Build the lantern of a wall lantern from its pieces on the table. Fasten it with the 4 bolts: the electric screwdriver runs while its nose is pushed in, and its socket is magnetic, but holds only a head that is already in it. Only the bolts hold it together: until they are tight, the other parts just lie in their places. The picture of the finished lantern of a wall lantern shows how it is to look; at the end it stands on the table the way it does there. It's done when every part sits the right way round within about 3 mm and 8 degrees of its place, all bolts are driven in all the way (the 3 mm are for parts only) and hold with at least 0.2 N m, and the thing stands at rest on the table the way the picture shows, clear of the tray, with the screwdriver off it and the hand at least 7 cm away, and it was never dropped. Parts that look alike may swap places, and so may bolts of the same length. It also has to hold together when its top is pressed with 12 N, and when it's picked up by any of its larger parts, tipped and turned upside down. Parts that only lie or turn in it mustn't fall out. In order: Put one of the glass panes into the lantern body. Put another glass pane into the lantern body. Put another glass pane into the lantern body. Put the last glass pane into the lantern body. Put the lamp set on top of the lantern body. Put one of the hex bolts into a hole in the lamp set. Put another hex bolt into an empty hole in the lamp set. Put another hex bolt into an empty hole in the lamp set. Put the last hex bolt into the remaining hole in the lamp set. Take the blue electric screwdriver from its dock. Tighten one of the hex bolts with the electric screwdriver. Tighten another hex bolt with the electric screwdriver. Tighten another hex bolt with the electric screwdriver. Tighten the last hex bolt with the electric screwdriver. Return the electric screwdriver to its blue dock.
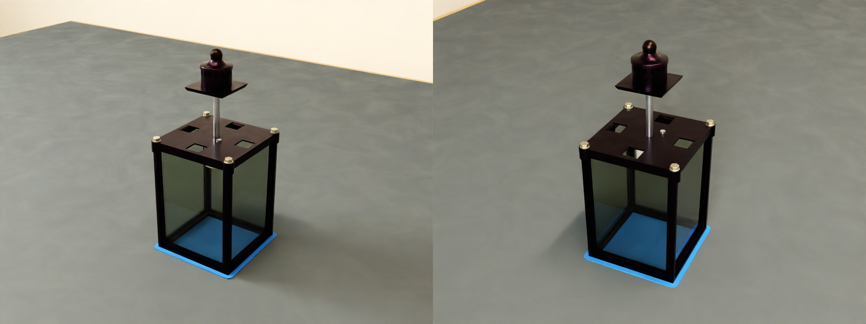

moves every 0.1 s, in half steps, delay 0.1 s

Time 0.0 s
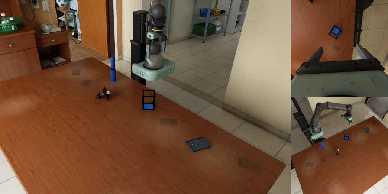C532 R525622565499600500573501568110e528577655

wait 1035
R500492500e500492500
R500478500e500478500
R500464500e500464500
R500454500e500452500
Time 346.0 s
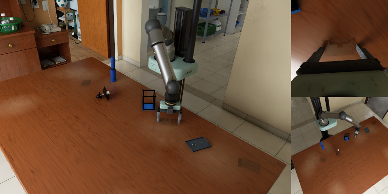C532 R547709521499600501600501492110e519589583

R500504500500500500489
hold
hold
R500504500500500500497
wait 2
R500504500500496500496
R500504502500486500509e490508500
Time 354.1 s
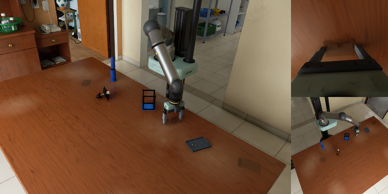C532 R554709525499600500588501547100e518590583

R533504517500480498500
R533504517500482498500e505502497
R531504517500486498500
R530504521500486498500
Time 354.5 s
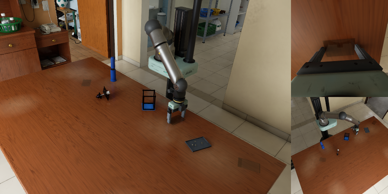C532 R560709529499600500581500558100e520590582

R526504520500486500500
R530504523502488498500
R528504520502490498500
R528504522502492498500
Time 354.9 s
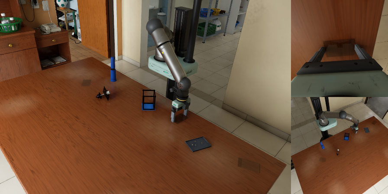C532 R566709533499600500576501565100e522588582

R523504519500492498500
R523506519500494498500
R524506521500496500500
R529506527
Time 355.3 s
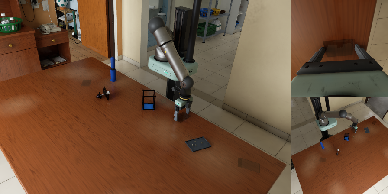C532 R570709537499600499573501568100e525586582

R525506526502498498500
R524504523e509498498
R526504524500502498514
R526506524
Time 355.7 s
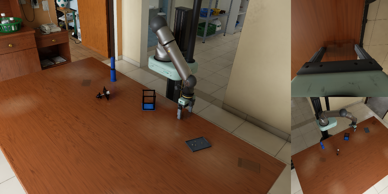C532 R575709542499600500572501569110e528585582

R521506519
R524504523
R527504526
R526504524
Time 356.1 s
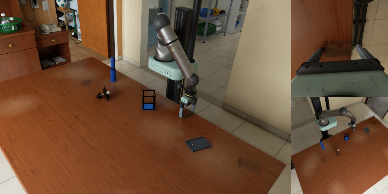C532 R580709546498600499573502569110e532582582

R523502519
R514490511
R505474503
R499458496
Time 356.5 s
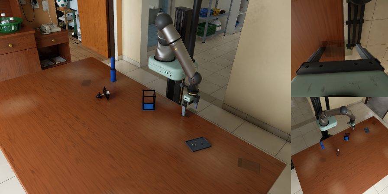C532 R583707549499600500573500569110e533580583

R499456496
R498464500
R498472502
hold
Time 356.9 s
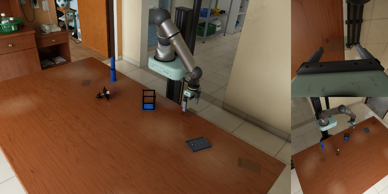C532 R582699548500600500573500569110e531575587

R500496500
hold
hold
hold
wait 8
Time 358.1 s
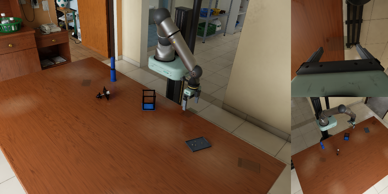C532 R582698548500600500573500569110e531575587

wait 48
R500500500500500502460
R509502506494500509460e526492501
R521504515484500517460
R530504521479500522460
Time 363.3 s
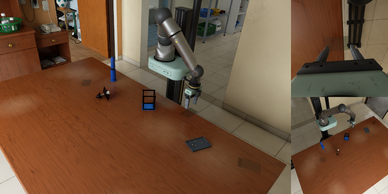C532 R584699550493600495573509568058e538573588

R530502523476502526468
R524502521476502528500
R523498517476500528500
R516496512474500527500
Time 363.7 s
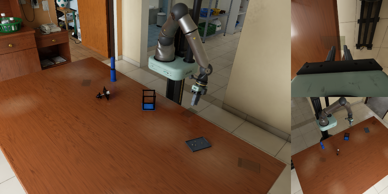C532 R591699555471592475568539563026e561568591

R511498508474500527500
R507498506476500528500
R505498503476500528500
R505500503473500529500
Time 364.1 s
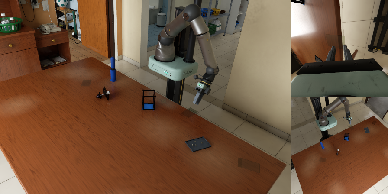C532 R592699556453578458557563553026e578571594

R505506505473500529500e569542500
R507510508476500528500
R507512508476500528500
R507512506474502527500
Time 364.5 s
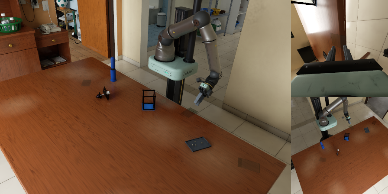C532 R593701557440559446543580541026e593582594

R507514506474500527500
R505514505476500528500
R505516507476500528500
R505516507474500527500
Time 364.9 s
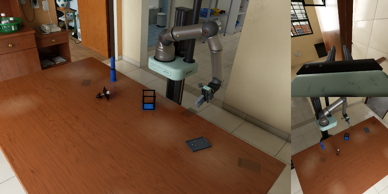C532 R595705558429531437523595521026e608597597

R505516505474500527500
R500518498476500528500
R492520490476500528500
R484516487481500521500
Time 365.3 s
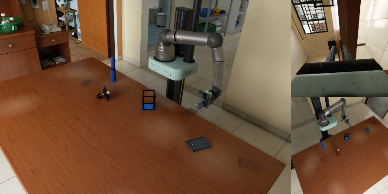C532 R594708558425506434504600504026e618615600

R481510484490500510500
R479504481
R480500479500500502500
R484500487
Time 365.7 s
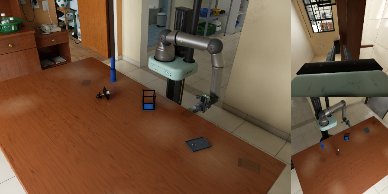C532 R590710554425499434499600499026e617620599

hold
hold
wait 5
R500500500500500500474
hold
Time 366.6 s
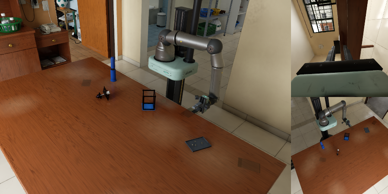C532 R589710553425499434499600500014e617620599

hold
hold
hold
hold
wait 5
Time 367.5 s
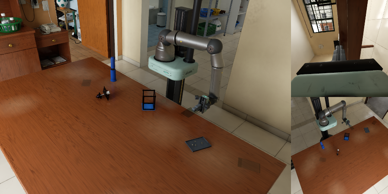C532 R589710553425499434499600500000e617620599

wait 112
R500488500
R502468502
R501444504499500496500
R497424504499502487500e478412499
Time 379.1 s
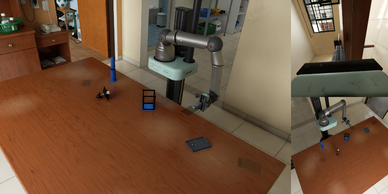C532 R589701554425501434502600499000e616613599

R487418501498504479500
R478426499499506473500
R473434501498508469500
R471436502499508467500
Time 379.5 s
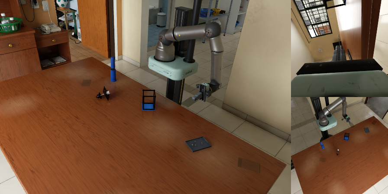C532 R584684554424517437523597498000e607589600

R467438501499510465500
R465444499499512467500
R464450498499512467500
R463456500499512467500
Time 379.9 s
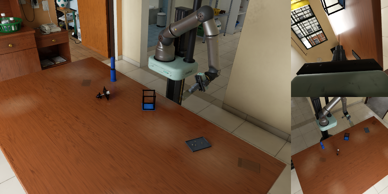C532 R578673554426534442545589495000e592568604

R459458502498514469500
R458460504500516469500
R456462503500516469500
R455466501500516469500
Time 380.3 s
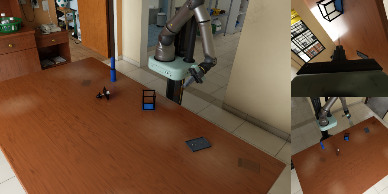C532 R567663554431553451566574487000e576554612

R455470501500518469500
R455474501502520470500
R454478503502520472500
R453478502502520472500
